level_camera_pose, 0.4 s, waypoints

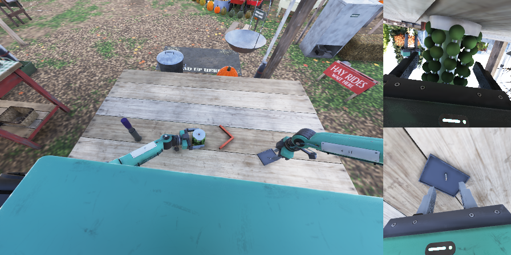R 485 712 260, -5 100 1, -49 -2 -87, 46. L 49 718 372, 96 18 23, -23 0 97, 110. Base. Camera 789, 0 85 53, 100 0 0
R621678315495600501451498413046 L512680343596518523477500597110 B500500500

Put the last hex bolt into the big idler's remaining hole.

R624688314499600500442500419046
